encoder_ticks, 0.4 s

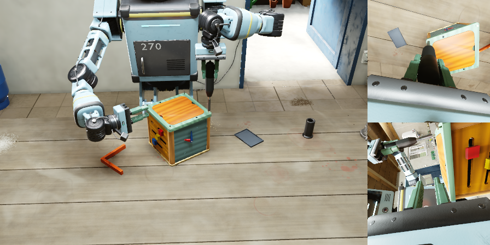R joints 81 19 -66 45 -29 99 -9, 512 -62 242, -52 85 1, -1 1 -100, 24. L joints 121 41 -83 103 102 -102 64, 465 194 371, 1 0 -100, 0 -100 0, 35. Torso joints 466. Base. Camera 1756 80 1049, -82 1 -57, 2 100 -2
2970,2259,1292,2556,1719,3173,1943,24,3425,2517,1106,3220,3211,883,2773,35,466,0,0,2048

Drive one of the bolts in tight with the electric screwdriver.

2970,2258,1292,2553,1719,3174,1942,24,3418,2520,1104,3225,3205,889,2773,24,466,0,0,2048
